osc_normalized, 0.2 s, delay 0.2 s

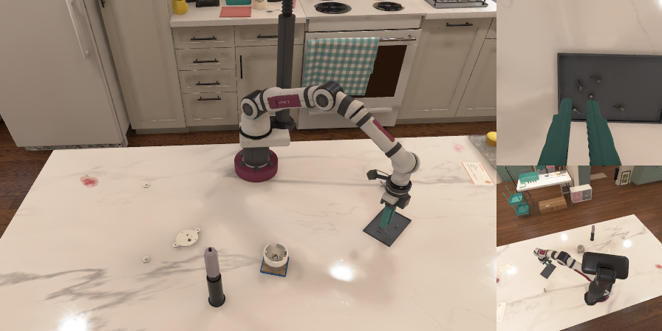R 355 391 61, 0 -1 -100, -65 76 -1, 15. Camera 1133 -48 964, -77 1 -64, 3 100 -2

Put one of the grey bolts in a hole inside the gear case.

[-0.001, 0.004, -0.017, 0.000, 0.000, 0.000, 0.63]
